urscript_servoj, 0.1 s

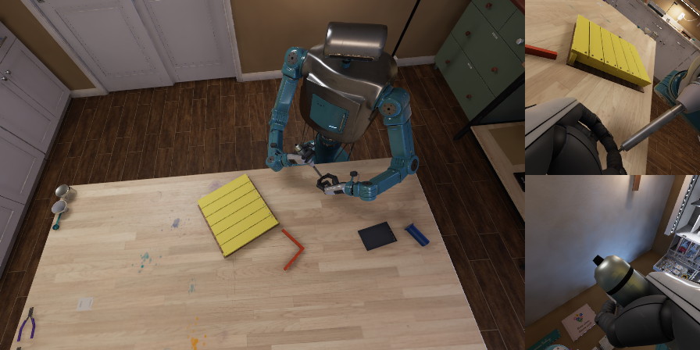R joints 43 -1 -37 69 141 -82 -7, 382 71 269, -88 32 37, 46 77 45, 0, tips 35 64 103, 20 38 68, 5 37 67. L joints 18 38 -8 110 91 -76 40, 415 154 110, -45 -82 -35, -87 30 40, 0, tips 18 -41 106, 19 -53 107, 7 -45 63. Torso joints 238. Base. Camera 955 301 1157, -32 -32 -89, -62 78 -6
servoj([0.7552, -0.0243, -0.6464, 1.2128, 2.4692, -1.4362, -0.1137]) # right
rq_move(255) # right
set_thumb([0.035, 0.064, 0.103]) # right
set_index([0.020, 0.038, 0.068]) # right
set_middle([0.005, 0.037, 0.067]) # right
servoj([0.3162, 0.6703, -0.1381, 1.9268, 1.5814, -1.3188, 0.6922]) # left
rq_move(255) # left
set_thumb([0.018, -0.041, 0.106]) # left
set_index([0.019, -0.053, 0.107]) # left
set_middle([0.007, -0.045, 0.063]) # left
set_torso([0.238])
set_base([0.000, 0.000, 0.0000])

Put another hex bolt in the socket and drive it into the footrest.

servoj([0.7575, -0.0256, -0.6464, 1.2116, 2.4686, -1.4391, -0.1175]) # right
set_thumb([0.034, 0.065, 0.102]) # right
set_index([0.022, 0.045, 0.058]) # right
set_middle([0.005, 0.047, 0.058]) # right
servoj([0.1780, 0.6722, -0.0658, 2.0730, 1.4479, -1.1685, 0.7487]) # left
set_thumb([0.019, -0.045, 0.103]) # left
set_index([0.020, -0.050, 0.105]) # left
